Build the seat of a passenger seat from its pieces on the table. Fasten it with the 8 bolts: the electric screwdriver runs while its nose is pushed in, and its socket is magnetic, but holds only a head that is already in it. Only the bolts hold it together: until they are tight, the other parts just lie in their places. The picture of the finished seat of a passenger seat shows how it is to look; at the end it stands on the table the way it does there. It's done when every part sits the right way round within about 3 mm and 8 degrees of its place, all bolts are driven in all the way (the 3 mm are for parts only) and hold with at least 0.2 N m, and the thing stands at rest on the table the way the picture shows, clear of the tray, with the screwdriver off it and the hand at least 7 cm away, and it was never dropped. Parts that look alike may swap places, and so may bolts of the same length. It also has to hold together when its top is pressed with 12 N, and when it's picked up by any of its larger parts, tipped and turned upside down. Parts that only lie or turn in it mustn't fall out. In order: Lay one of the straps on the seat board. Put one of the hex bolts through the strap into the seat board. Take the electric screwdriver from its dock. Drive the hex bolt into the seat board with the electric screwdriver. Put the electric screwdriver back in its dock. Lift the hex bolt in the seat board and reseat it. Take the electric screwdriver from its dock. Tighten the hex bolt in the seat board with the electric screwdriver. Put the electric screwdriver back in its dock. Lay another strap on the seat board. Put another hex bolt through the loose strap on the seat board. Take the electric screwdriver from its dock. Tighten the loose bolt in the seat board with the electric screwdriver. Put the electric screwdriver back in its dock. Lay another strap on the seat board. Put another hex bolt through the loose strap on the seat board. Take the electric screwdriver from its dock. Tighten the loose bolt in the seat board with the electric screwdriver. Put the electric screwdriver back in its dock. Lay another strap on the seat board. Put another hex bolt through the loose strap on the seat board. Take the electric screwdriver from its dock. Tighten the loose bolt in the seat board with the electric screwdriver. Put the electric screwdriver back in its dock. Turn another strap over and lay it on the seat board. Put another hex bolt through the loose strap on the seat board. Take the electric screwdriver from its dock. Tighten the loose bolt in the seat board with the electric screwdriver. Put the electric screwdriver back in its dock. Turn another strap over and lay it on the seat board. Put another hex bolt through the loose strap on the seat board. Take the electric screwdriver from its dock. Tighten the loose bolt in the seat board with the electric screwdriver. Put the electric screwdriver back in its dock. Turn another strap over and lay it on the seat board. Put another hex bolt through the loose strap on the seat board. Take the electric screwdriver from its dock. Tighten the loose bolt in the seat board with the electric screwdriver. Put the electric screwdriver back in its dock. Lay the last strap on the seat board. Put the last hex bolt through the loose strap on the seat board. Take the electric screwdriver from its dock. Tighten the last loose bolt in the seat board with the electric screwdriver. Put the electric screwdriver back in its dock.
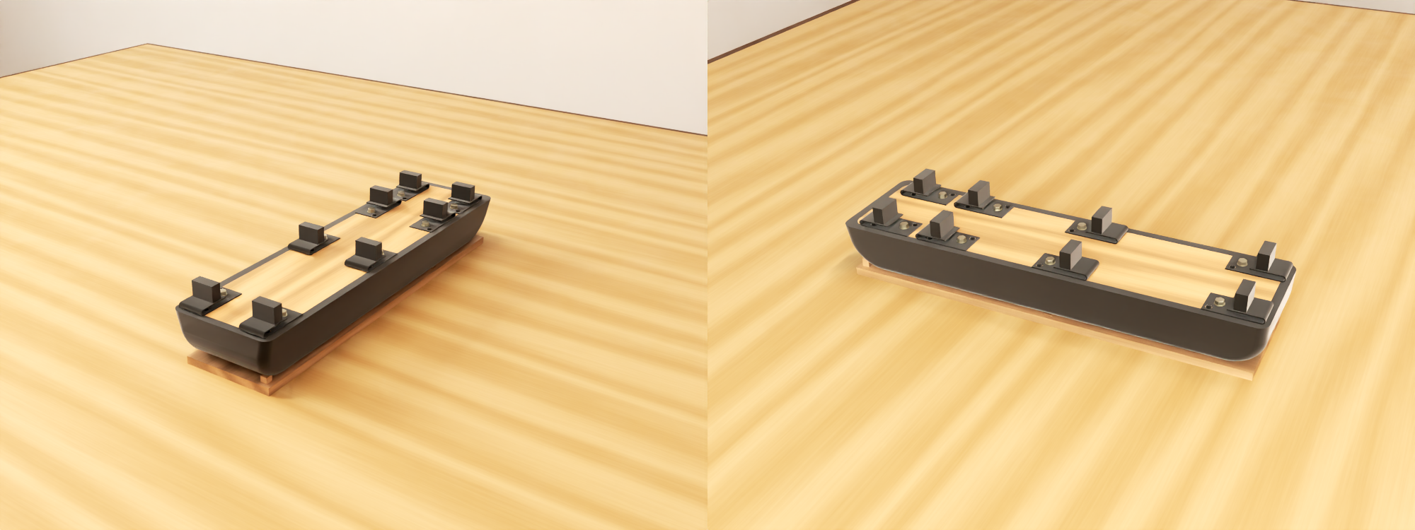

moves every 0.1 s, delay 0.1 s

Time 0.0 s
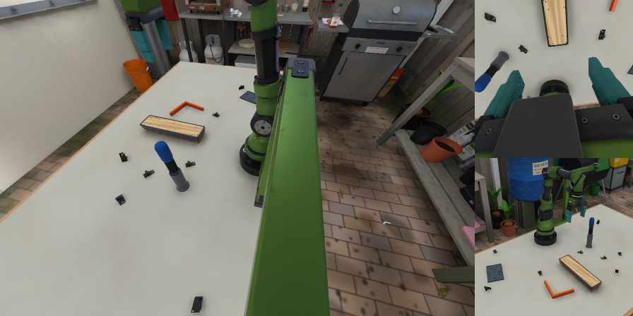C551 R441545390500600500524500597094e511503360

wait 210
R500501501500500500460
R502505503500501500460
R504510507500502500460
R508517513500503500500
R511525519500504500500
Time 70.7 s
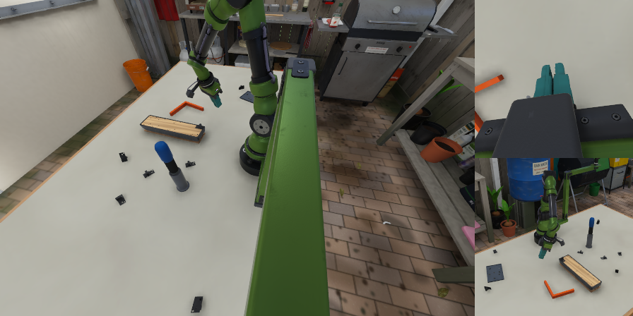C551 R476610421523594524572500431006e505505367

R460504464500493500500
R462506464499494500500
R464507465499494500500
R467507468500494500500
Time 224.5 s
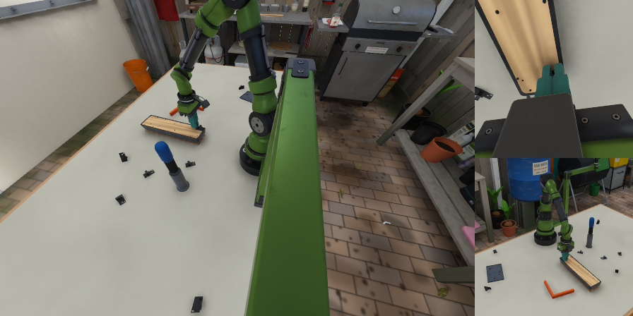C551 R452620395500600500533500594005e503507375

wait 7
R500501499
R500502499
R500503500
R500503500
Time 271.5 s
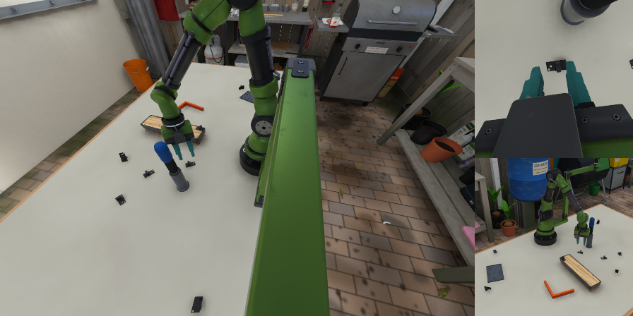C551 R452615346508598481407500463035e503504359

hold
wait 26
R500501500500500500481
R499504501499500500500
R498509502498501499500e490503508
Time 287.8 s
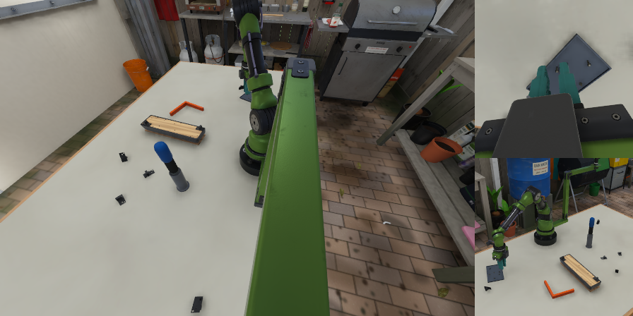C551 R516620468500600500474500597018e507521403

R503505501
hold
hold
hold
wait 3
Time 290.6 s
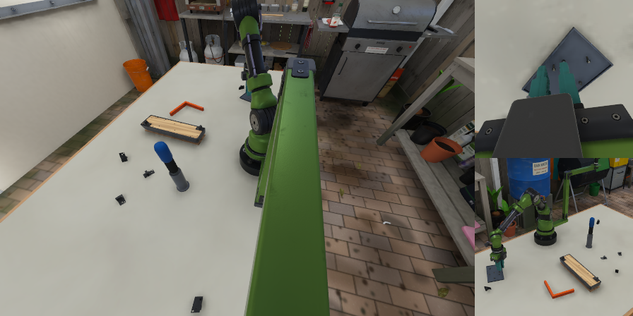C551 R519623470498600500477500597014e507523406

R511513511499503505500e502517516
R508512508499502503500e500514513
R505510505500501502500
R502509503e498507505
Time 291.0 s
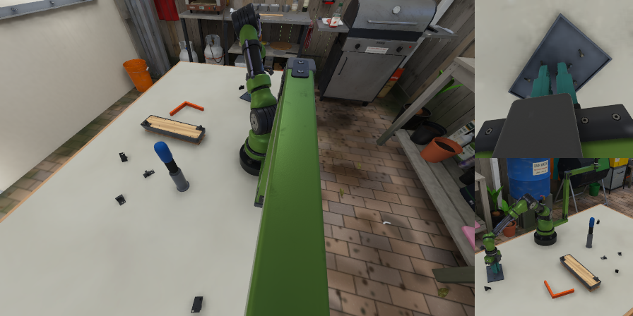C551 R524629475491600498481501598013e508531414

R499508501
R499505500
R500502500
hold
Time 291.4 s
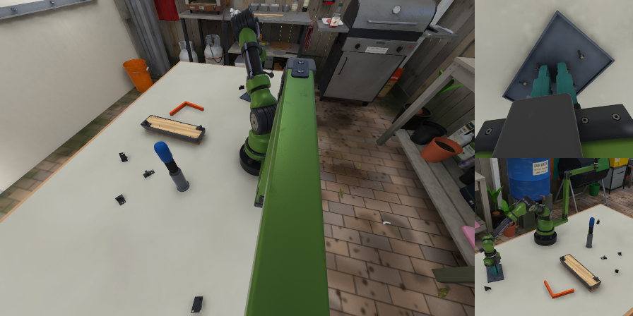C551 R524632475490599498481500598013e507533415

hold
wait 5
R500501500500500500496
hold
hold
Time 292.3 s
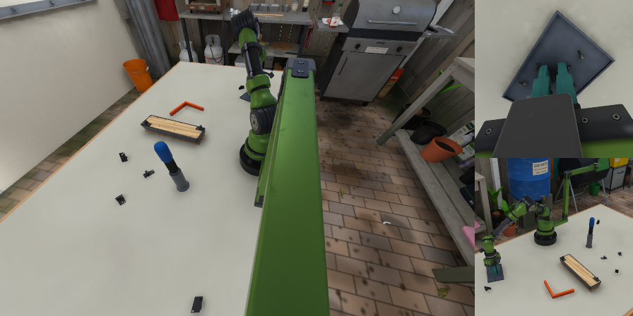C551 R524632475490600498481500598013e507533415

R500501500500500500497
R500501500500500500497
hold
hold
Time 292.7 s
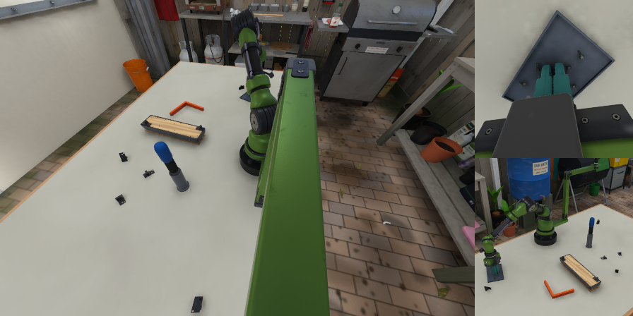C551 R524632475490600498481500598006e507533415

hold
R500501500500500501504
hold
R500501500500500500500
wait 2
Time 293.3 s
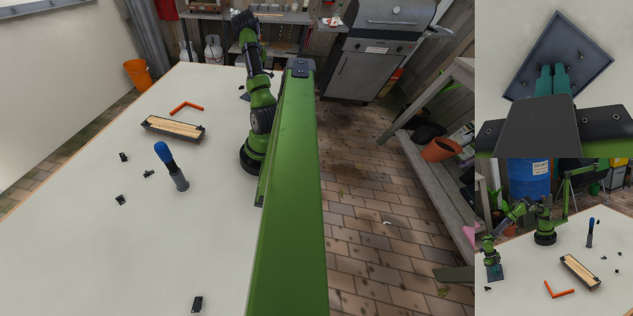C551 R524632475490599498481500598006e507533415

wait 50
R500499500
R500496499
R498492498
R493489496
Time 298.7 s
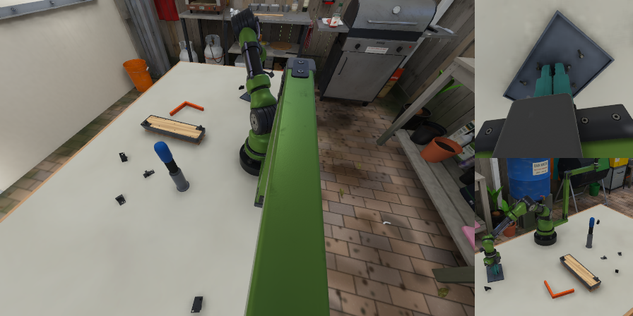C551 R524631475490599498481500598006e507532415

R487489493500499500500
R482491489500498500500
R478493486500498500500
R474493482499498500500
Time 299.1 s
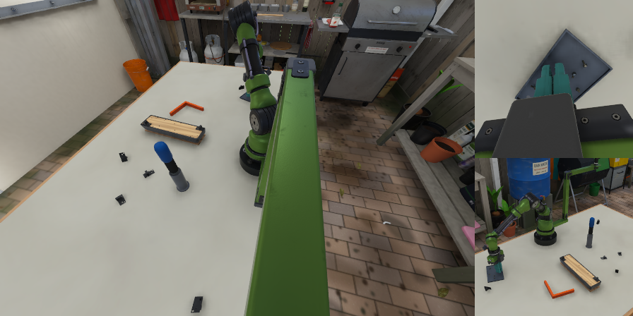C551 R516626470490599499479499598006e504527409

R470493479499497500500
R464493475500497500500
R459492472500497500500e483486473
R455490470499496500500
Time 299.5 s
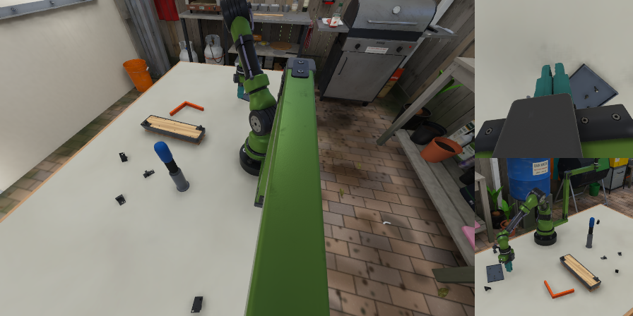C551 R503623462490600498475499597006e500522402

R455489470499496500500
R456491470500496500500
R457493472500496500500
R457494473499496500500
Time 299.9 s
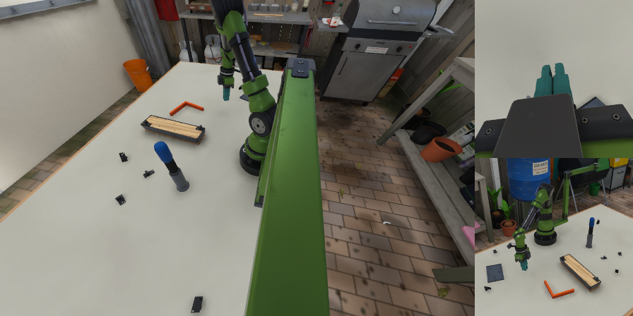C551 R483619449491600498469499595006e494516389

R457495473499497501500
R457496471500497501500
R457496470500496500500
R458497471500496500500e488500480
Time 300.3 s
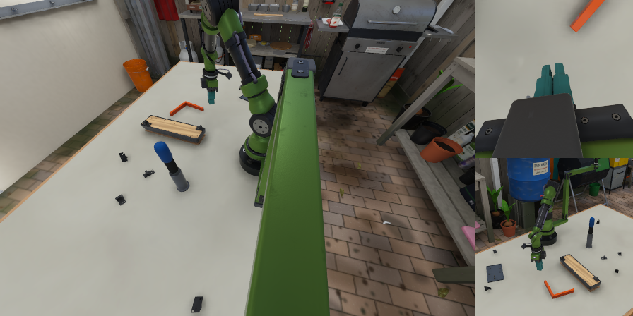C551 R464617437490599497465500594006e490514380

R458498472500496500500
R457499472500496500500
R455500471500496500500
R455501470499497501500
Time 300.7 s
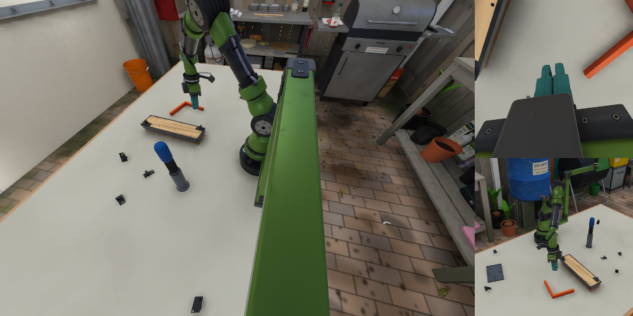C551 R446616424491600496459500591006e485514373

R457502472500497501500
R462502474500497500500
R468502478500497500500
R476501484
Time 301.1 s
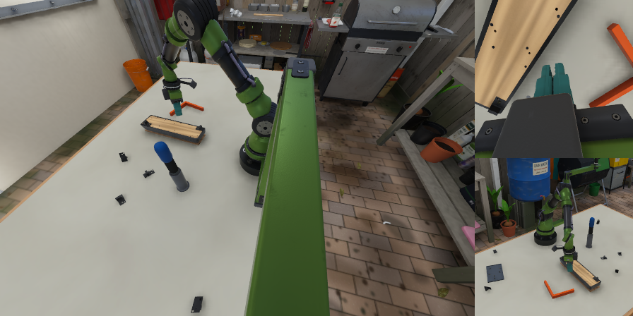C551 R428617413491600496455500589006e478518368

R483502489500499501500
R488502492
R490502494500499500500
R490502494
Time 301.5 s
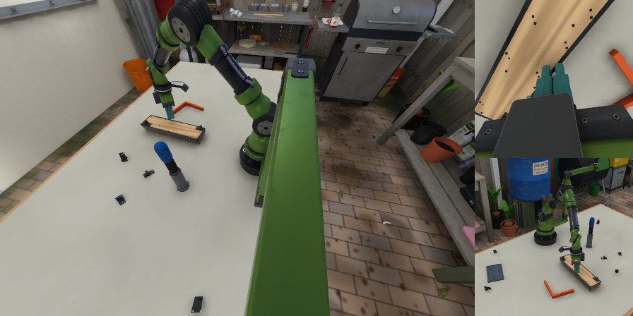C551 R421618408491599496454499589006e475520366

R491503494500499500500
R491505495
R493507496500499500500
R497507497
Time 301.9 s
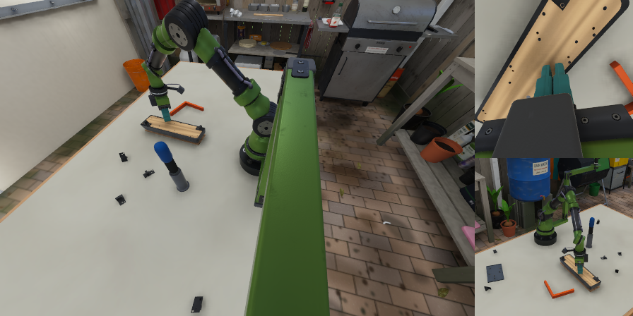C551 R416620405491599495452500588006e472522365

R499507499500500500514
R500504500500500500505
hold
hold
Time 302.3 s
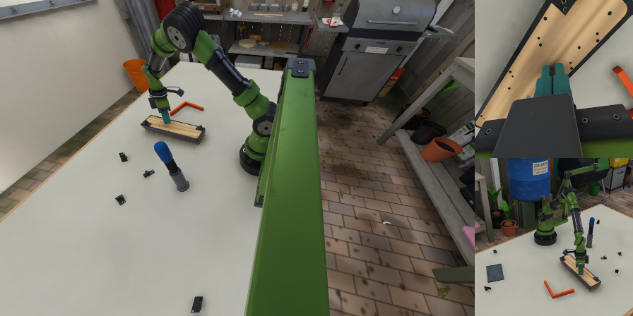C551 R416622405491600495452500588006e471523365

hold
hold
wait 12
R500500500498499502500
R500499500496498505500
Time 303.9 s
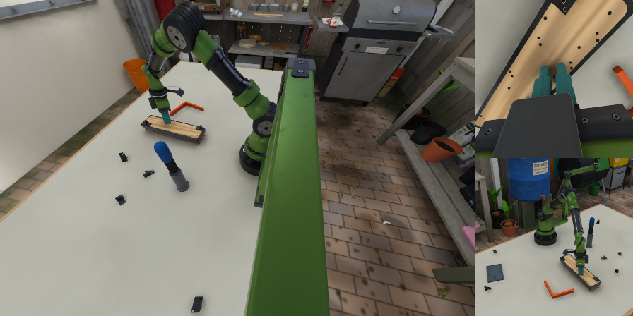C551 R416622405491599495451500587011e471523365

R500498501493496509500e509495513
R501497501489494513500
R502496501487492517500
R503495501486492520500
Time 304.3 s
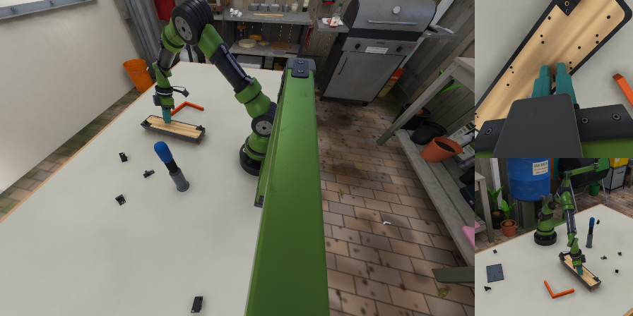C551 R416621405476595481445503584011e475521371

R503496501485494521500
R503497501485495522500
R502498500484496522500
R502498500484497522500
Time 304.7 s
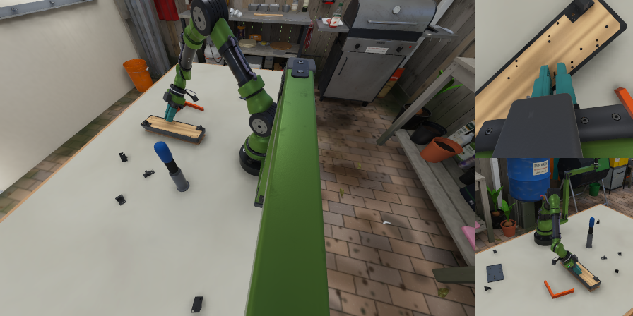C551 R418619406451577459437501578011e483521386

R502499501484498521500
R502499502484499520500e507523534
R502499502486500517500
R502500501489500513500
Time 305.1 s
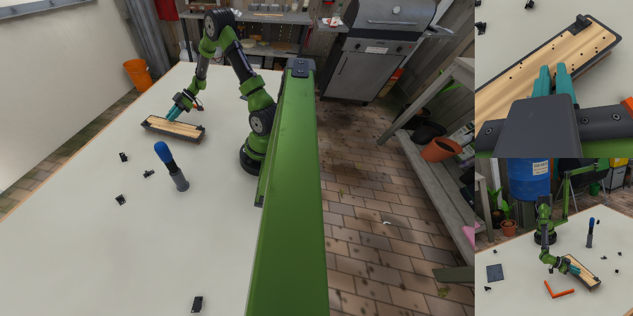C551 R419619406432546443435500576011e488529402

R501500500494500508500
R500501499
R499501499499500501500e503503504
hold
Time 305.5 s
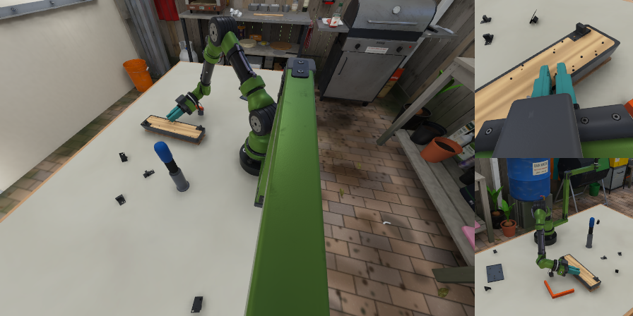C551 R419619406428535440436499576011e490535409

hold
hold
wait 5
R500500500500500500497
hold
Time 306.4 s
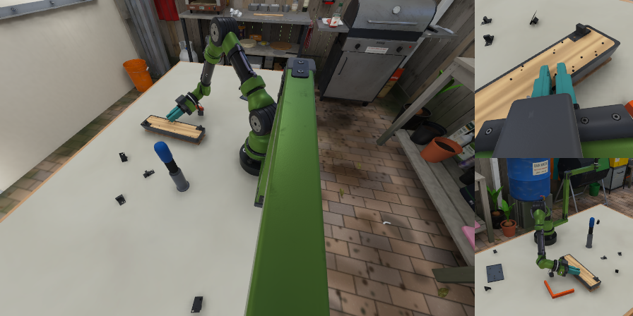C551 R419619406428534440436500577011e490535409

hold
hold
hold
hold
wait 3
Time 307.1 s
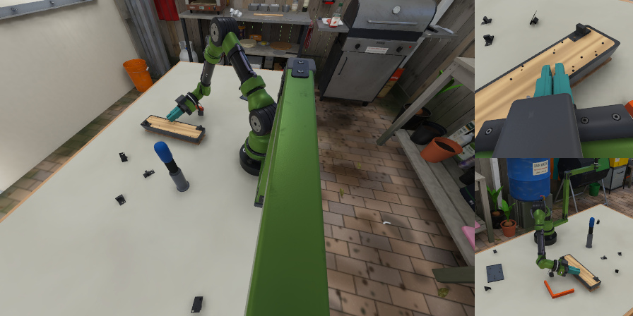C551 R419619406428534440436500577006e490535409

hold
hold
R500500500500500500497
hold
hold
hold
R500500500500500500504
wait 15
R500499500500500499490
R500496500e504497500
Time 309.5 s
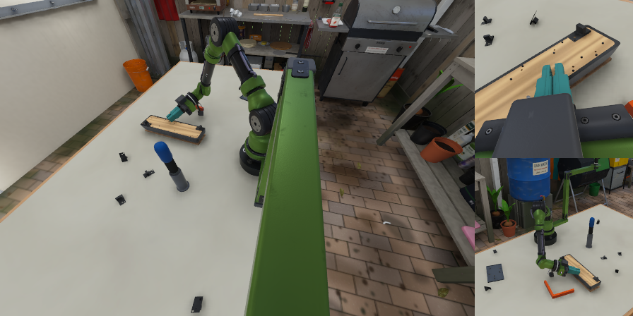C551 R419619406428534440436500577005e490535409

R499494500498501497500
R498494500495504492500e504494498
R497496500491506487500
R497497500488509482500
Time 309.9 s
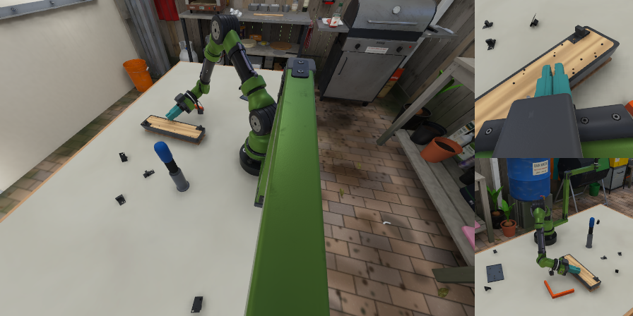C551 R418617406429536440438506578005e492533409

R496497499486512478500
R495497500485514476500
R494498500484515475500
R495498500484516475500
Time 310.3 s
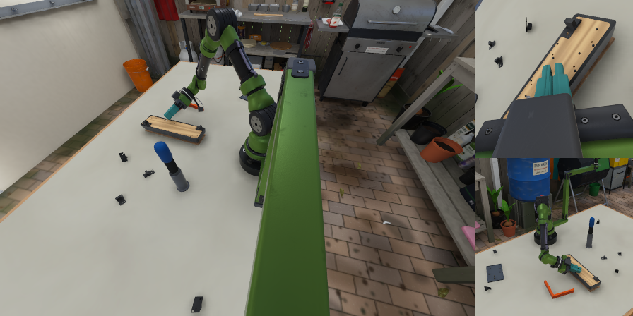C551 R417616406432546443459539582005e489529402

R496499499485518476500
R496499499485519476500
R495499499485519477500
R495499500486520477500
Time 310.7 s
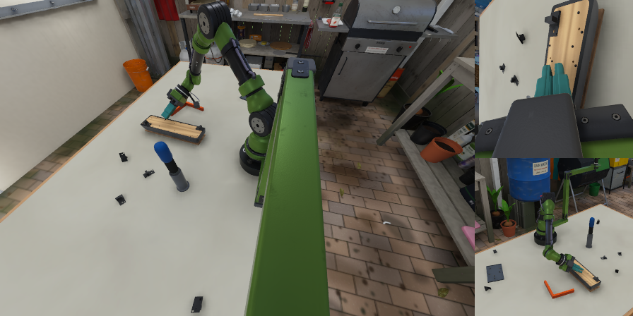C551 R415615406437558449500566575005e484525394

R495499500487521477500
R495499499487522478500
R495499499487523479500
R495500499488524480500
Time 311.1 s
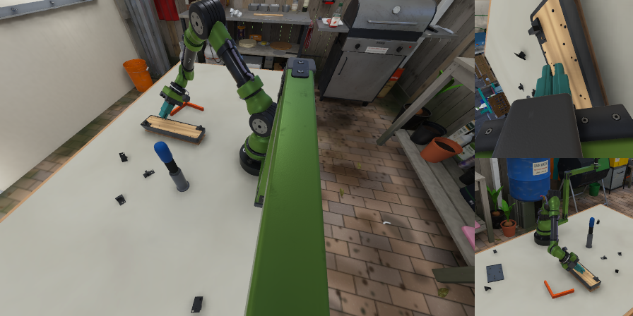C551 R412614406443568455544572553005e481523387

R495500499489524480500
R495500499489525480500e489501480
R495500499489526481500
R494500499490527482500
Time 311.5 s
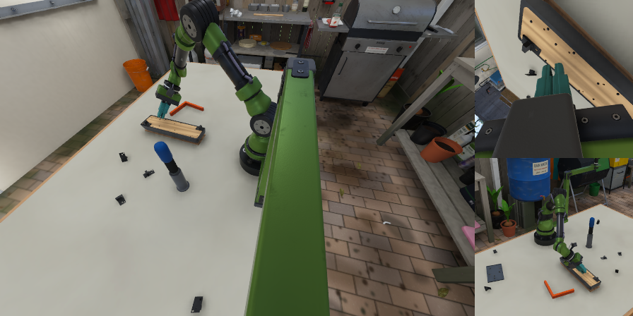C551 R410614405450577462578560519005e477522379

R495500500491527482500
R495500500492528483500
R495500500492529484500
R495499500493529484500
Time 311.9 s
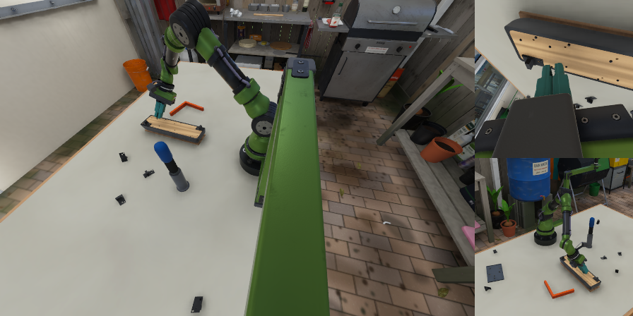C551 R408614405457585470590537476005e473523371

R495499500493529485500
R495500500494530486500
R495501500495530486500
R495501500496531487500
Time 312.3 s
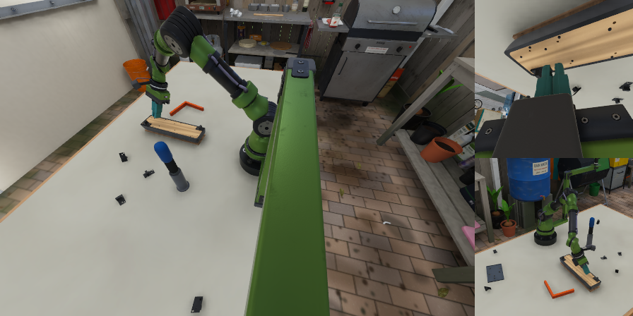C551 R405614405467592479572510432005e467527362

R496500500497531488500e488513480
R496499499497531489500
R496499499498532489500
R496500499499533490500
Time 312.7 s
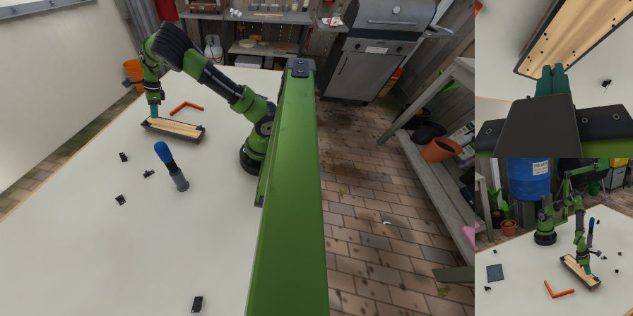C551 R404614405475596487540498408005e463531356

R496501499499533491500
R496501499500532492500
R496502499501531493500
R495501499502531493500
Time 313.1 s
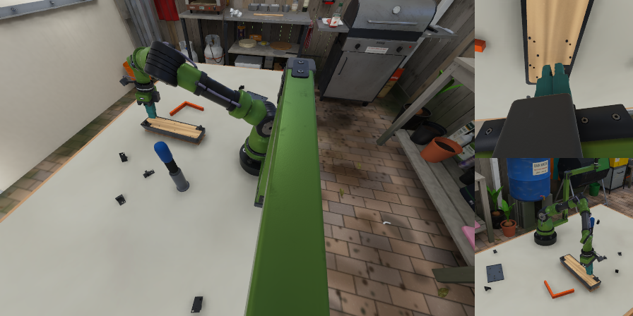C551 R402614405484599496491494401005e459537349

R495501500502527494500
R497502500502521496500
R498503500501515498500
R499504500501508499500
